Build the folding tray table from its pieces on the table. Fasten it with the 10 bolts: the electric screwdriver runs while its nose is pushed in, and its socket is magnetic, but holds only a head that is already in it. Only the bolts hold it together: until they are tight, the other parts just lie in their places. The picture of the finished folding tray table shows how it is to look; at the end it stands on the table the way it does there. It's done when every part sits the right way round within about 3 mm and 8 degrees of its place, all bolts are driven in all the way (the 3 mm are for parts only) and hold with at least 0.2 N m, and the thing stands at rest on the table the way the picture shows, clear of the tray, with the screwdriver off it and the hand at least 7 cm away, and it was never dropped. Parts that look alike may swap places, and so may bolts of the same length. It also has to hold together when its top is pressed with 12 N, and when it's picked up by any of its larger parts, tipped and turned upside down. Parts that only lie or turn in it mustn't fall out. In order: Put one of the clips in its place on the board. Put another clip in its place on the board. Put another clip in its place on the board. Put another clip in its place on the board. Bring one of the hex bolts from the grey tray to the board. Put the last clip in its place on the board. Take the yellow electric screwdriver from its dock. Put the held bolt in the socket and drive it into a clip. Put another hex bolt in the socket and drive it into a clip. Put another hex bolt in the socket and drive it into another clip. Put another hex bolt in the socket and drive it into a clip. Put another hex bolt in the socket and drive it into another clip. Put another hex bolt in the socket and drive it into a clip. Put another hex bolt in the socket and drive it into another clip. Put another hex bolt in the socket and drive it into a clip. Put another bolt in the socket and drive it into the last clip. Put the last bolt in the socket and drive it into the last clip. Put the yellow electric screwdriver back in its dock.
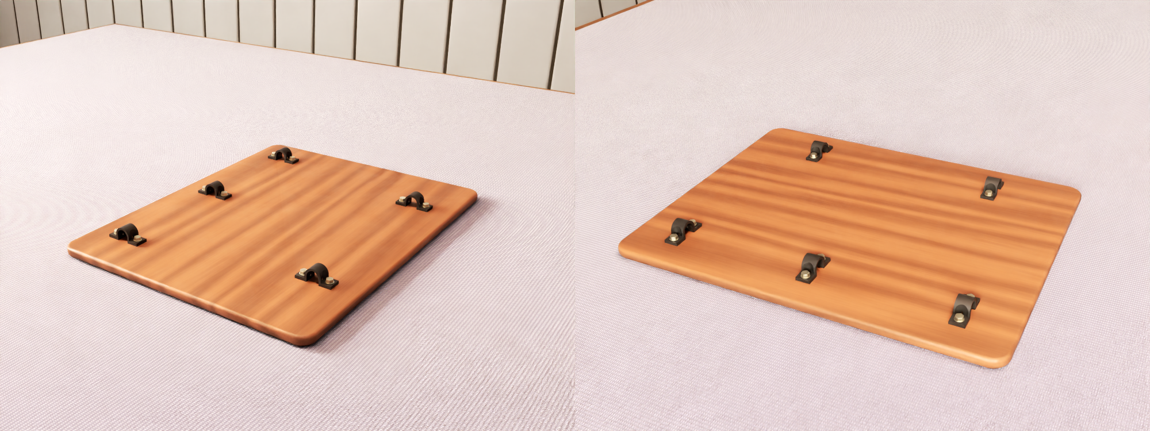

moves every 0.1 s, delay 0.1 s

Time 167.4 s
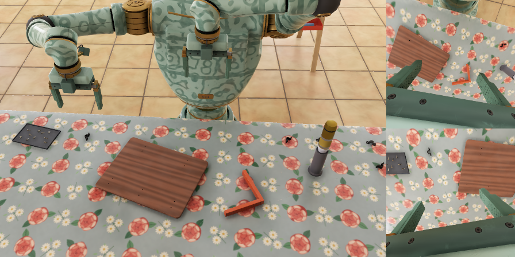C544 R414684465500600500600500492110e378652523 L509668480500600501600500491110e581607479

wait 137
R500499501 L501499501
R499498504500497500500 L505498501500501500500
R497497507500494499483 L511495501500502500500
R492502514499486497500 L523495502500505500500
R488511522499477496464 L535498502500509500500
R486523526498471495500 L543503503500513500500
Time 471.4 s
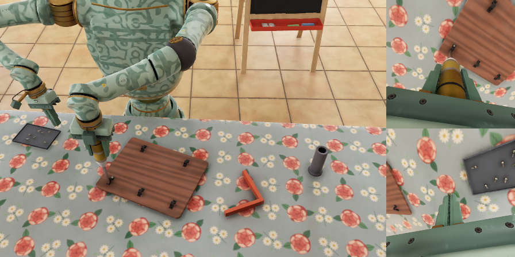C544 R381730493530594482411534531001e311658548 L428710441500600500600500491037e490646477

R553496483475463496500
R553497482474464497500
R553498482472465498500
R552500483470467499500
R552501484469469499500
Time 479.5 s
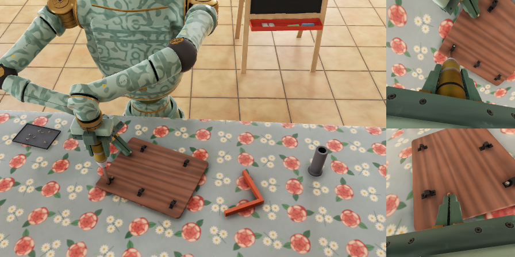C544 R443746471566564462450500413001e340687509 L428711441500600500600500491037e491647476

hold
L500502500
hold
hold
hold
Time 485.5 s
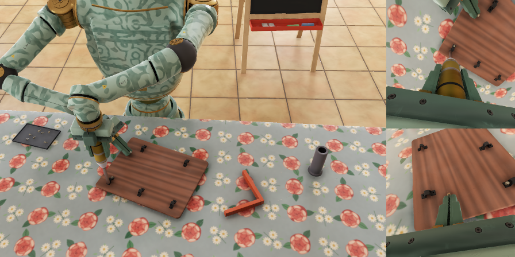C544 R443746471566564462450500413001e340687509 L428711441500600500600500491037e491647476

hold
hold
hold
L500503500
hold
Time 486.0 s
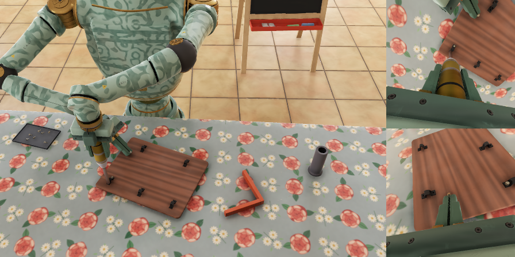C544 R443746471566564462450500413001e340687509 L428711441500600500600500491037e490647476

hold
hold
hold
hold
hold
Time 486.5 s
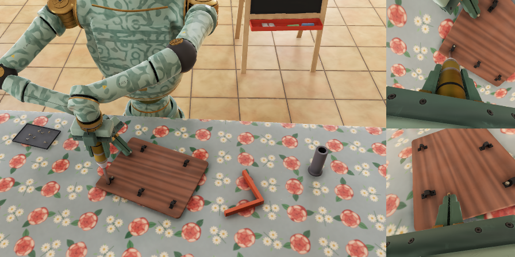C544 R443746471566564462450500413001e340687509 L428711441500600500600500491037e490647476

hold
hold
hold
hold
hold
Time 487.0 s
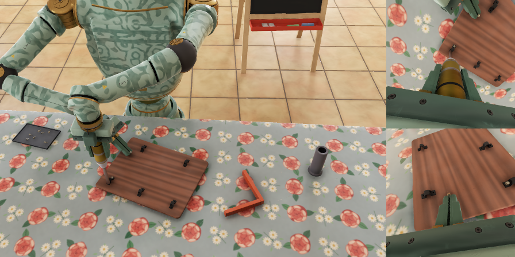C544 R443746471566564462450500413001e340687509 L428711441500600500600500492037e490647476

hold
hold
hold
hold
hold
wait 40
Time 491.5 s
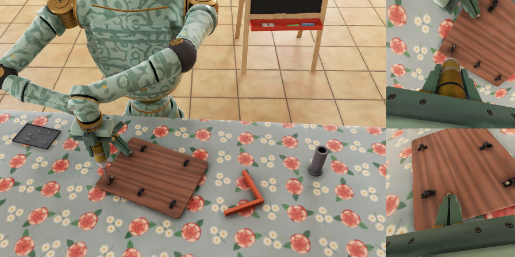C544 R443746471566564462450500413001e340687509 L428711441500600500600500491037e490647476

hold
hold
hold
hold
hold
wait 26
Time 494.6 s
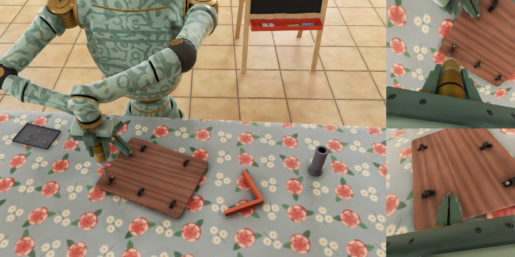C544 R443746471566564462450500413001e340687509 L428711441500600500600500491037e490647476

hold
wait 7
L500501501
L500499501
L500495500
L500491500
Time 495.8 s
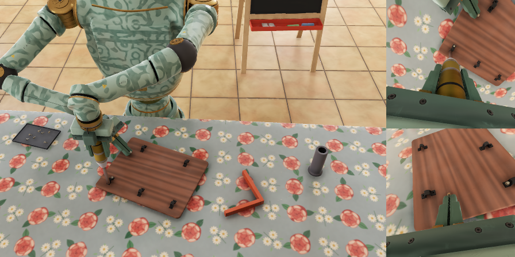C544 R443746471566564462450500413001e340687509 L428711441500600500600500491037e491647476

L500487501
L501486503
L504491507
L505496511e511490500
L505500512
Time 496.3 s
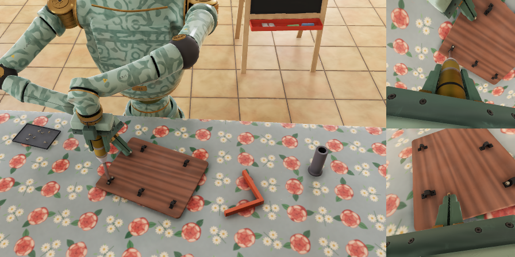C544 R443746471567564462450500413001e340687509 L429707443500600500600500491037e492644476

L504503510
L503504506500500500500
L501503502
L500501500
hold
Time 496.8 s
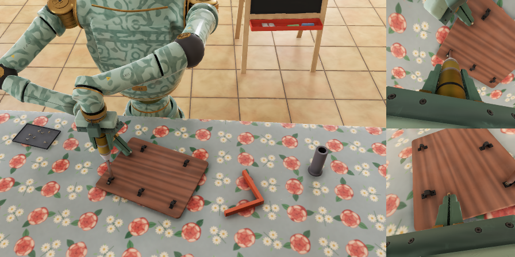C544 R443746471566564462450500413001e340686509 L431708446500600500600500491037e496642476

hold
hold
hold
hold
hold
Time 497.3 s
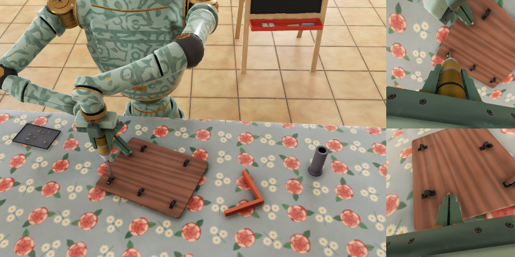C544 R443746471567564462450500413001e340686509 L431709446500600500600500491037e496642476

hold
hold
hold
hold
hold
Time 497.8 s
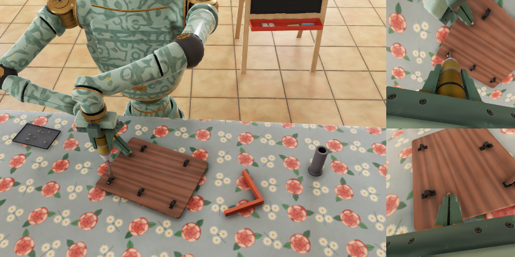C544 R443746471567564462450500413001e340686509 L431709446500600500600500491037e496642476

hold
hold
hold
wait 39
L501499501
L501500501
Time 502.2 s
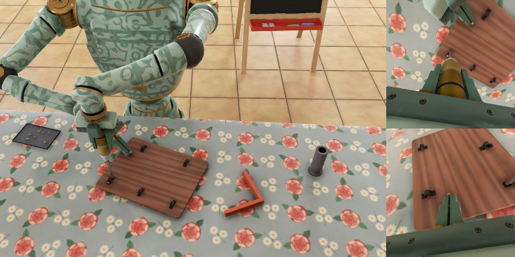C544 R443746471567564462450500413001e340687509 L431709446500600500600500491037e496643476

L501501500
L500501500
hold
L500500501
L500501501
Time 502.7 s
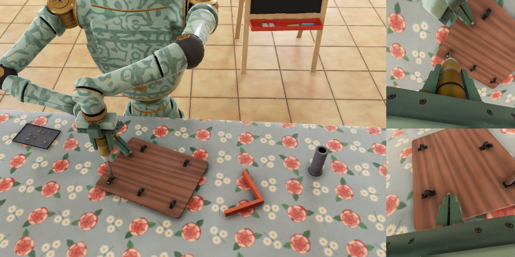C544 R443746471567564462450500413001e340687509 L431709446500600500600500491037e496643476

L500502501
L500503501
L500505500
L500504500
L500503500
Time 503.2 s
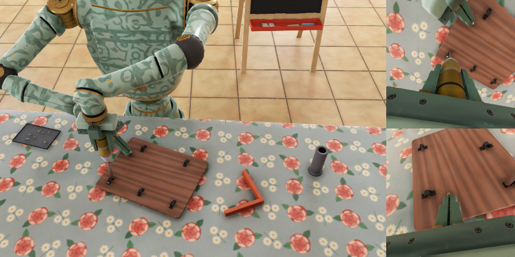C544 R443746471566564462450500413001e340687509 L431711446500600499600500491037e496644476

L500503500
hold
hold
hold
hold
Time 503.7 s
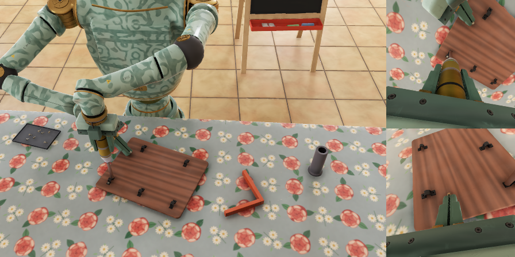C544 R443746471566564462450500413001e340687509 L431711446500600500600500491037e496644476

L500503501
hold
hold
hold
L500503500
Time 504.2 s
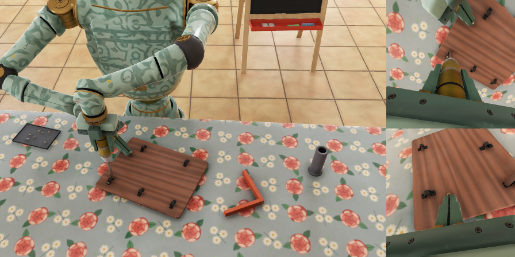C544 R443746471566564462450500413001e340687509 L431711446500600499600500491037e496644475

hold
hold
hold
hold
hold
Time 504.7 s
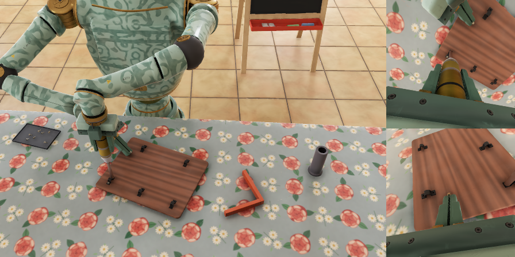C544 R443746471566564462450500413001e340687509 L431711446500600499600500491037e496644475

hold
L500503500
hold
hold
hold
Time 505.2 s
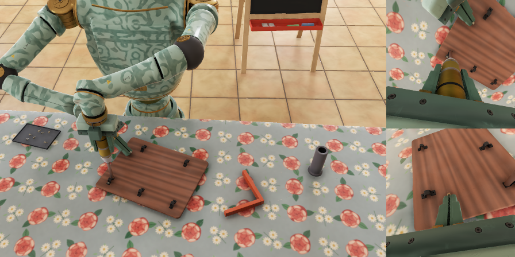C544 R443746471566564462450500413001e340687509 L431712446500600500600500492037e496644475

hold
hold
hold
hold
hold
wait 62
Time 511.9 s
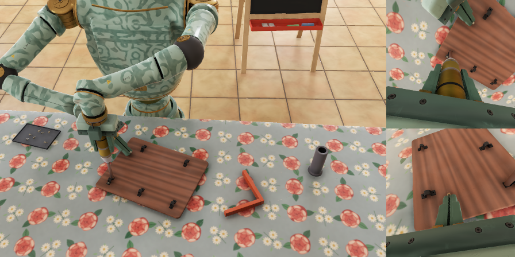C544 R443746471566564462450500413001e340687509 L431712446500600500600500491037e496644475

hold
hold
hold
hold
hold
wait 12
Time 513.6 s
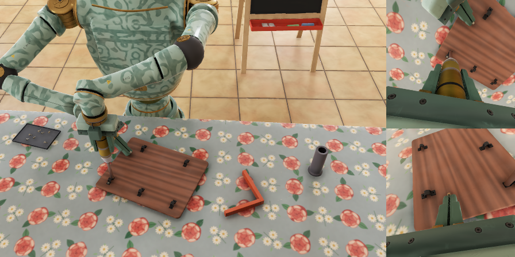C544 R443746471566564462450500413001e340687509 L431712446500600500600500491037e496644475

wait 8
L500502500
L500500500
L500497500
L500493500
L503488502501500501500
L507481503502500503500
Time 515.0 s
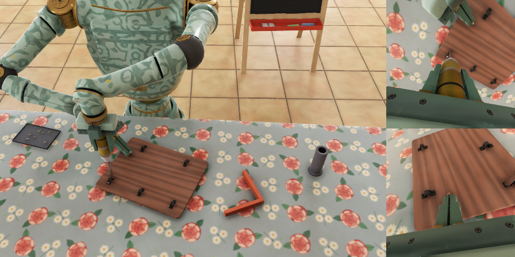C544 R443746471567564462450500413001e340687509 L431710446500600500600500491037e496644476

L517481507504500508500
L528483511507500513500
L538487516510500517500
L543492520512500520500
L544498521512500519500
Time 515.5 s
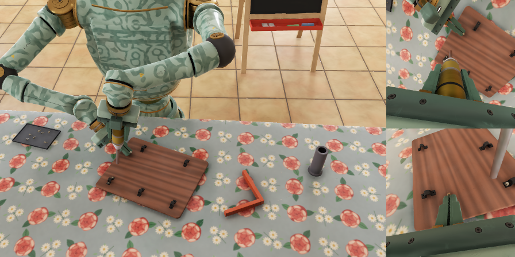C544 R443746471567564462450500413001e340686509 L444702452479597511597522492037e517642475

L542504521510500516500
L531509518507500511500
L519513515504500507500
L507514510
L500512505501500501500
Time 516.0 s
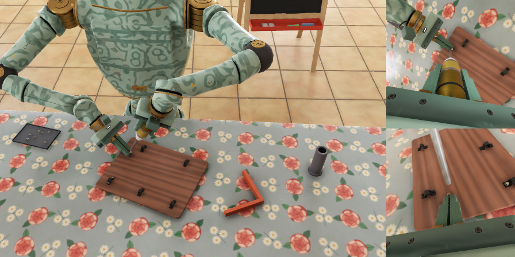C544 R443746471566564462450500413001e340686509 L460705460458588523590544497037e546654483

L497507502
L498503501
R499503501
hold
hold
